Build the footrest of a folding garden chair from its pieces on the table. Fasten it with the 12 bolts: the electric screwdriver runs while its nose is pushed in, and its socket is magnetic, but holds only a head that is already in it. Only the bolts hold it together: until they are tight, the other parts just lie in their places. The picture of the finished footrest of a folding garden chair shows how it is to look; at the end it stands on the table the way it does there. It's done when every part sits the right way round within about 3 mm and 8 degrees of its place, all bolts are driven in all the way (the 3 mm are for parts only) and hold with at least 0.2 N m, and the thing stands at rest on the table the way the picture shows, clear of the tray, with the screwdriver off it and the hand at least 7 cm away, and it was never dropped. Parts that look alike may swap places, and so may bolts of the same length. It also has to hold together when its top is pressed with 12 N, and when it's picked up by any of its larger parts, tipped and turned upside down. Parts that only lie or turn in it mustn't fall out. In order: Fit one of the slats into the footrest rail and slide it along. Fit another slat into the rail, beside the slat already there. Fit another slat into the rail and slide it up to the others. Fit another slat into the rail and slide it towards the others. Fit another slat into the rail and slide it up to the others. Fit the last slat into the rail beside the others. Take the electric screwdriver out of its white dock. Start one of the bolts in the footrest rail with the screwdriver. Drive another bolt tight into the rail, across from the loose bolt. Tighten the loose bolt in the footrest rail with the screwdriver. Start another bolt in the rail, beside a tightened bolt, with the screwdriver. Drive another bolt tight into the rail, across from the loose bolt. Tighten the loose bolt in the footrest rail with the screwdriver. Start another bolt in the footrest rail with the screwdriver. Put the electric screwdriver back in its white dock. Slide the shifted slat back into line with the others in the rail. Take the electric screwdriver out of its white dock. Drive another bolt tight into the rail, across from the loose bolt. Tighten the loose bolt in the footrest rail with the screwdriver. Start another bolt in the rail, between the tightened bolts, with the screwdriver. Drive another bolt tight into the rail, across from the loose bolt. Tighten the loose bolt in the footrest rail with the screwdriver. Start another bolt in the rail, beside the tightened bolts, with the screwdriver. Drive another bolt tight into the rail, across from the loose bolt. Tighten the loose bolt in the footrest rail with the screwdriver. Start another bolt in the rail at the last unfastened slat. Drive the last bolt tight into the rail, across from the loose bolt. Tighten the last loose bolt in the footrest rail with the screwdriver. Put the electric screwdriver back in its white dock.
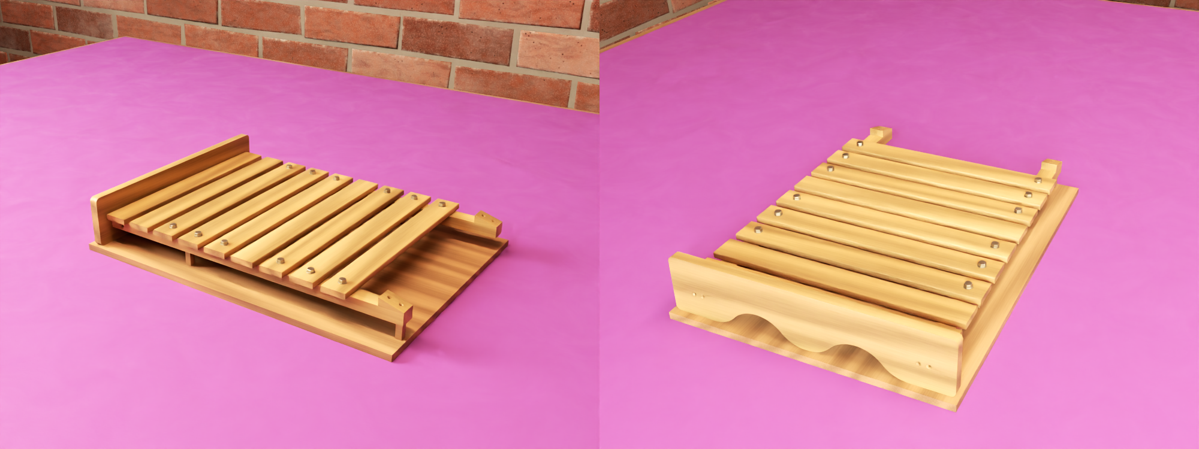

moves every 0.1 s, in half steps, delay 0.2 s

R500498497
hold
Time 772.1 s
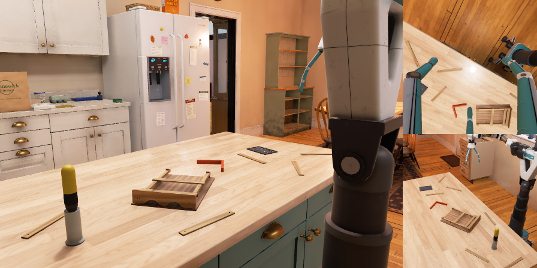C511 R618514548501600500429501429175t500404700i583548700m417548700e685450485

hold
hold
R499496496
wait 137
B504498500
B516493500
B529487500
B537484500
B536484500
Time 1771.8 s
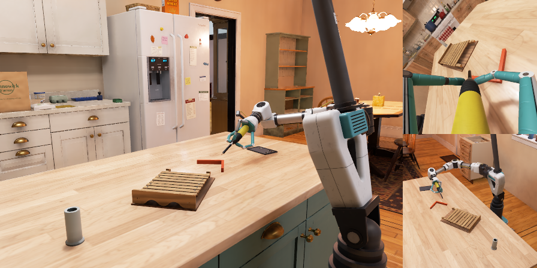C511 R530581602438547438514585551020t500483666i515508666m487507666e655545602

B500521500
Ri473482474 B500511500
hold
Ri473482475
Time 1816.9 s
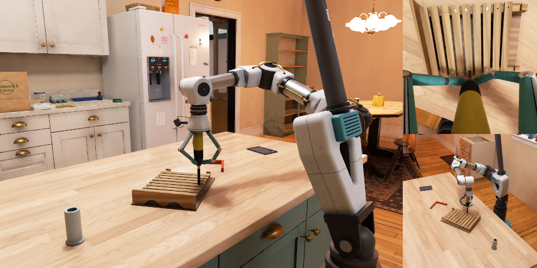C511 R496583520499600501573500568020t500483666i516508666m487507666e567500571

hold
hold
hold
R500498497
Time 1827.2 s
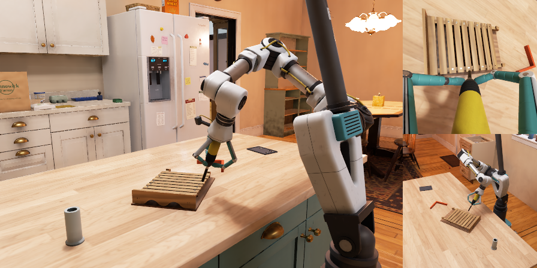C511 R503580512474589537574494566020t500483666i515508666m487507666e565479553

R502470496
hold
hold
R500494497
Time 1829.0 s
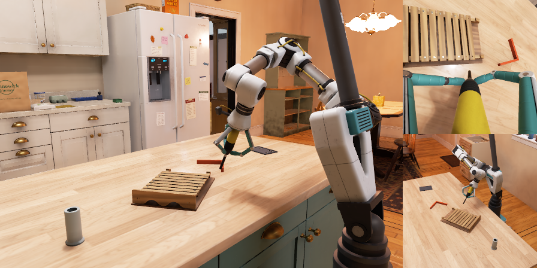C511 R525574535473589537574495567020t500483666i515508666m487507666e590477579

Ri473482477 B501430503
B501429503
B501431503
B501435503
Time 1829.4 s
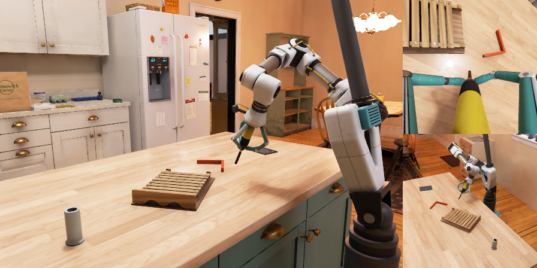C511 R542575554473589537573494568020t500483666i516508666m487507666e609477601

B501441503
B501448503
B501455502
B500462501
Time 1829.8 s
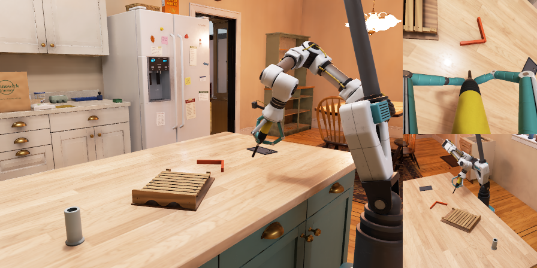C511 R560574574472589536573495569020t500483666i516508666m487507666e622477616

B500469501
B500478501
B500487501
Rm519488486
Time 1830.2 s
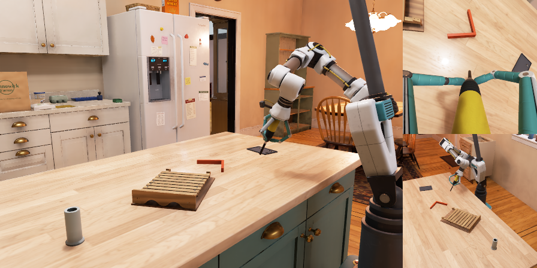C511 R570574585472589536572494569020t500483666i516507666m487507666e633477629

hold
hold
hold
hold
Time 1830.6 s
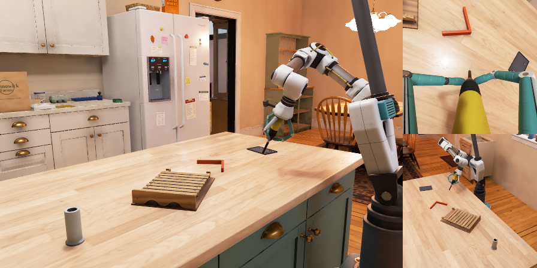C511 R572574587472589536572495569020t500483666i516507666m487507666e633477629

Rm519488485
hold
hold
hold
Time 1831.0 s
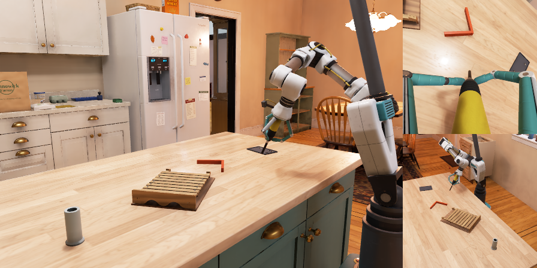C511 R571575586473589537572494569020t500483666i516507666m487507666e634477630

hold
hold
hold
hold
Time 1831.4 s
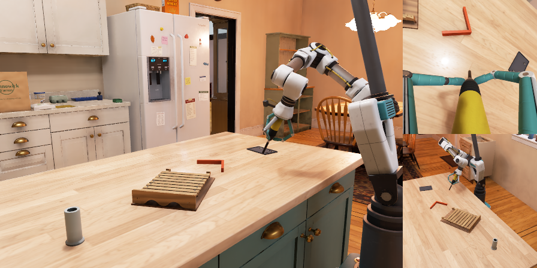C511 R571574587472589536572494569020t500483666i516507666m487507666e633477630

hold
hold
hold
hold
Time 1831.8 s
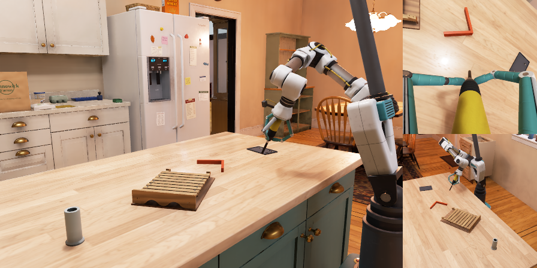C511 R571575586473589536572494569020t500483666i516507666m487507666e634477630

hold
hold
hold
hold
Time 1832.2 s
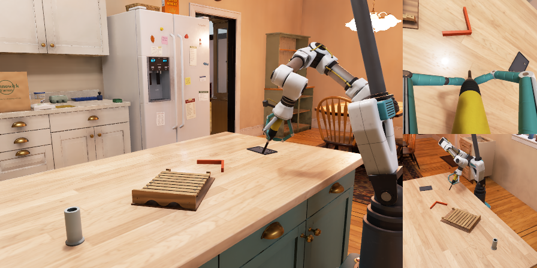C511 R572574587472589536572494569020t500483666i516507666m487507666e634477630

hold
hold
hold
hold
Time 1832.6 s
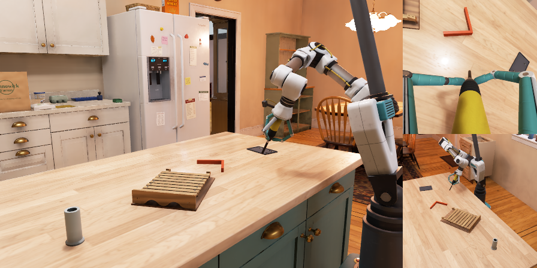C511 R571575587472589536572494569020t500483666i516507666m487507666e634477630

hold
hold
hold
hold
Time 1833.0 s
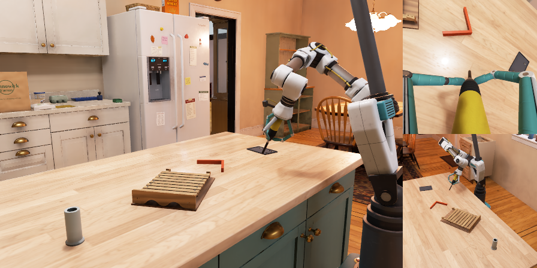C511 R571574587472589536572494569020t500483666i516507666m487507666e634477630

hold
hold
hold
hold
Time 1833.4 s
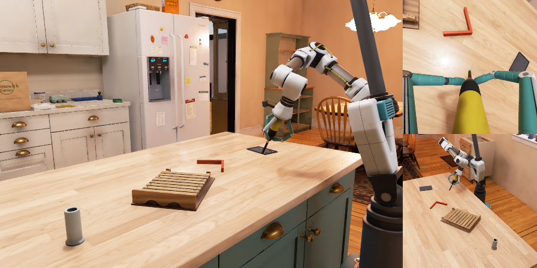C511 R571575587472589536572494569020t500483666i516507666m487507666e634477630

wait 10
R502494503497500502500
R510486520491498507500
R523482546480496513500
R537484577470494521500
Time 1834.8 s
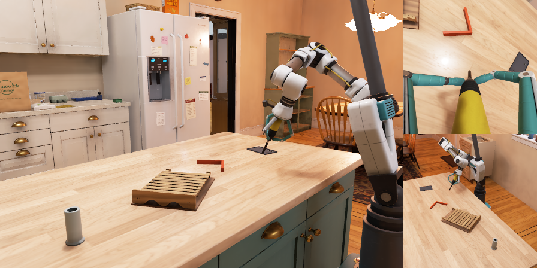C511 R571574587472589536572495569020t500483666i516507666m487507666e636478632

R546490601463494524500i472483476
R551498615461494525500e701598647
R552504619463494524500
R551506617466494521500i473483477
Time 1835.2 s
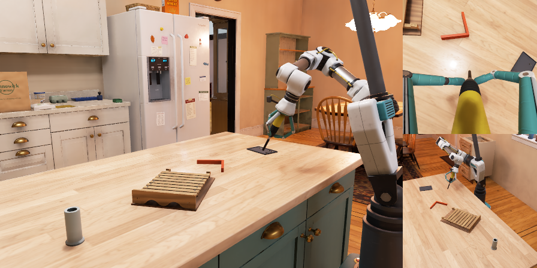C511 R575573597462590522570512571020t500483666i515508666m487507666e653483649

R550508616469494519500
R547514616469494516500i473482476e704630534
R548518617469494516500
R549522619469494516500
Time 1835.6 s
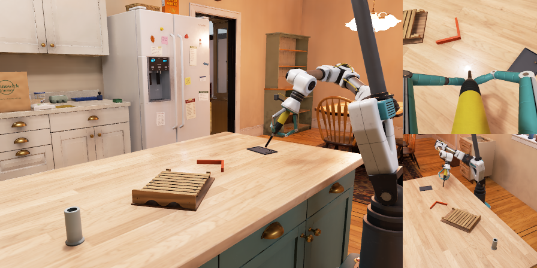C511 R584574618449586499563538567020t500483666i515508666m487507666e697509669

R549528622469494516500
R546530627469494516500
R544530625469494516500
R545530622469494516500
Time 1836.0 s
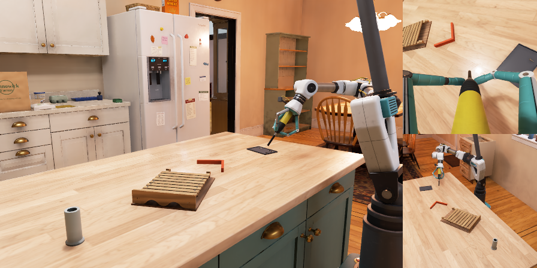C511 R591578637442579482556556561020t500483666i515508666m487507666e723526666

R542534619469494516500
R539538619467492516500
R537544616465492517500
R532550609462490517500
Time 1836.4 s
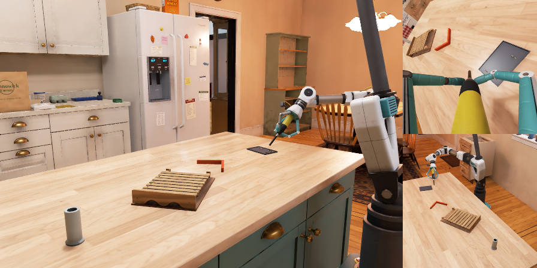C511 R598583657436568465549571551020t500483666i515508666m487507666e733534663

R525552597462490517500
R517546573468492515500e451534525
R511536547477494510500
R506518523
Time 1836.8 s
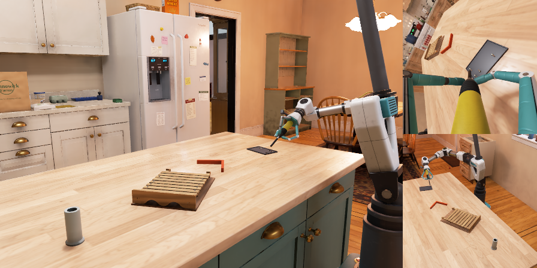C511 R603590673433555450540584537020t500483666i515508666m487507666e729539664

R502502509495498504500i473482477
R502494499500500500500
R502498496502500499500
hold
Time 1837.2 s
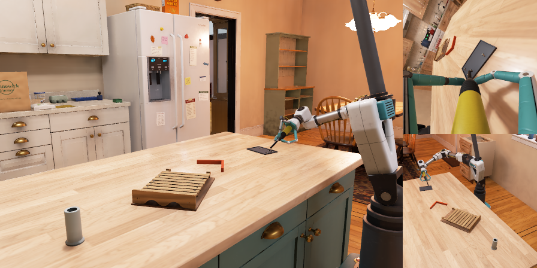C511 R604595679432545442535589529020t500483666i515508666m487507666e725542667

hold
hold
hold
hold
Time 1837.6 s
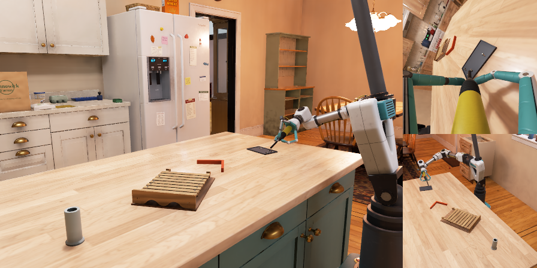C511 R604595679432545442535589529020t500483666i515508666m487507666e725542667

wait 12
R500496497503500500500
R500498497508498504500
R503502498512498509500
R505506496518496514500
R506508495524496517500
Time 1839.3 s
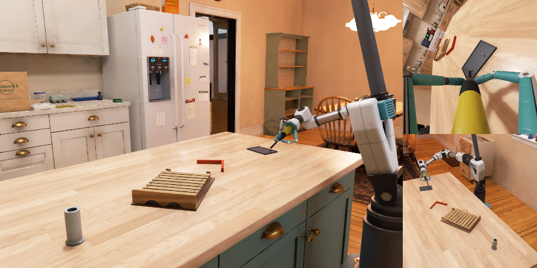C511 R604595679432546443534589531020t500483666i515508666m487507666e725542666

R506506495522496516500
R505504494517496512500
hold
hold
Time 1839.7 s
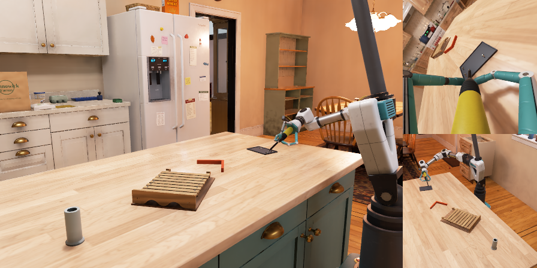C511 R605597679429545446524587542020t500483666i515508666m487507666e729543665

R500496497i473482476m518487485
R500496497
hold
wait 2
R500498497
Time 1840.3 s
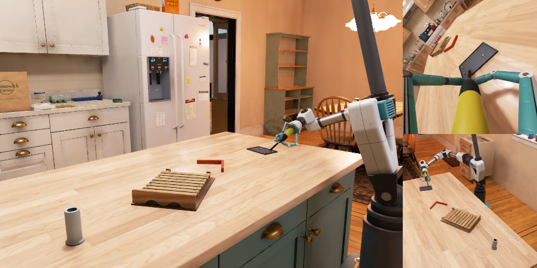C511 R605598679428545447522587544020t500483666i515508666m487507666e729543665

R500500497
R500502497
R500504497
R500504497
R500506497m519488486
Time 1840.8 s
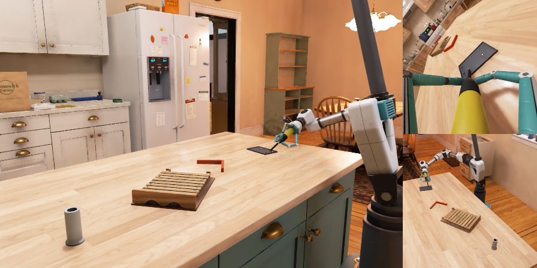C511 R605598679428545447522587544020t500483666i515508666m487507666e729543665

R500494497
Rt500522486
Rt500522485
Rt500523484
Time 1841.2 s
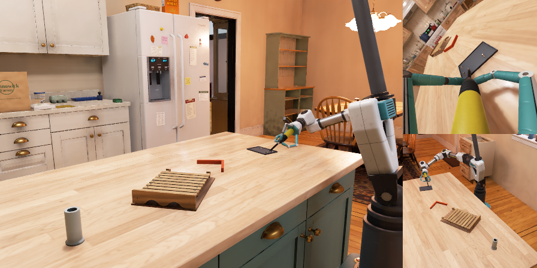C511 R605599679428545447521587544020t500483666i515507666m487507666e729543665

hold
hold
hold
hold
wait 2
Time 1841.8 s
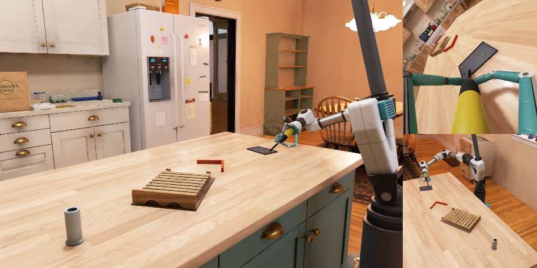C511 R605598679428545447522587544020t500483666i515507666m487507666e729543665

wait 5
R498496497
R495498496
R491498492t500522485
R489496489
R487496487
R487496487
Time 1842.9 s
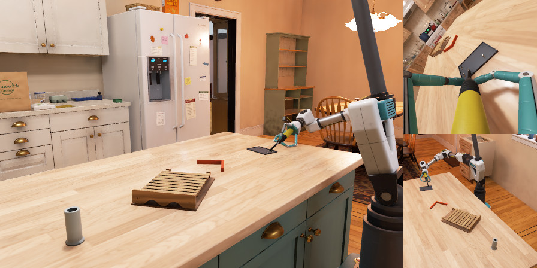C511 R604599678428545447522587544020t500483666i515507666m487507666e728543665

R487496487
R489496489
R489496489
R489496489
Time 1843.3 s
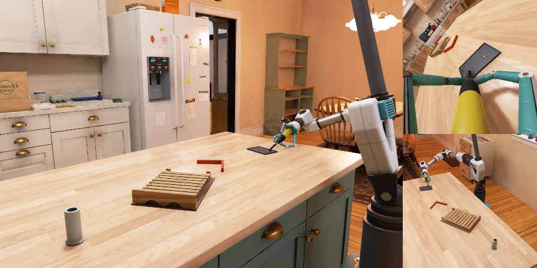C511 R602598676428545447522587544020t500483666i515507666m487507666e727544665

R487496487
R486496488
R486496485
R486496485
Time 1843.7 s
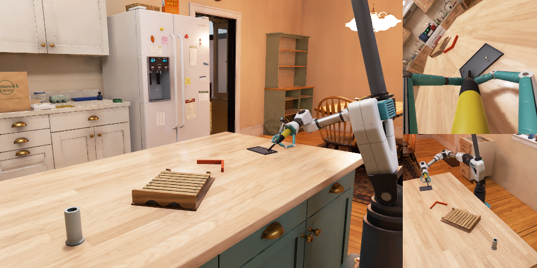C511 R599598675428545447522587544020t500483666i515507666m487507666e726544666

R488496484
R487496487
R487496487
R489498489
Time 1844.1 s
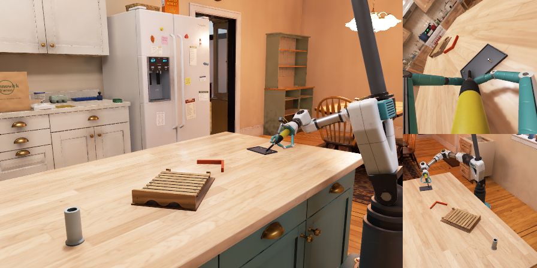C511 R597598673428545447522587544020t500483666i515507666m487507666e726544666

R489498489
R487496490m519489485
R486498488
R487498487
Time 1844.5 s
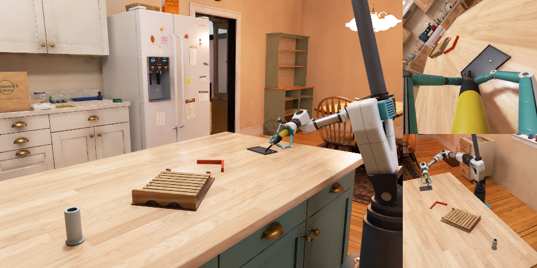C511 R595599671428545447522587544020t500483666i515507666m487507666e724544666

R487498487
R487498487
R489498489
R493496491
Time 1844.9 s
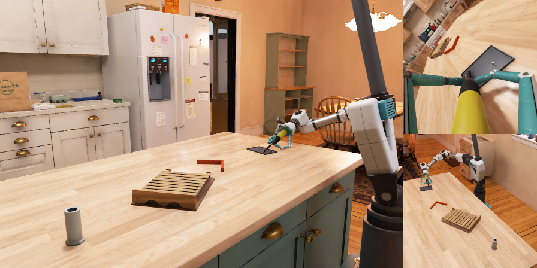C511 R593599670428545447521587544020t500483666i515507666m487507666e723545667

hold
R496496495
hold
R500498497500502497500
